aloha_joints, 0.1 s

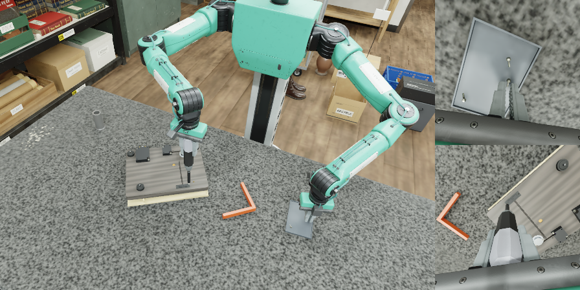R joints 85 18 -83 71 84 -94 47, 703 -78 1005, 0 0 -100, 9 -100 0, 32. L joints 64 52 -85 83 74 -71 52, 620 382 781, 2 1 -100, -32 95 0, 7. Torso joints 662. Base. Camera 1359 272 1751, -67 -25 -69, -40 91 6
[1.118, 0.908, -1.492, 1.456, 1.295, -1.245, 0.907, 0.06, 1.492, 0.323, -1.451, 1.242, 1.463, -1.632, 0.824, 0.29, 0.662, 0.000, 0.000, 0.000]

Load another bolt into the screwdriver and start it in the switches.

[1.118, 0.905, -1.504, 1.448, 1.297, -1.232, 0.906, 0.08, 1.493, 0.323, -1.451, 1.243, 1.463, -1.633, 0.825, 0.20, 0.663, 0.000, 0.000, 0.000]
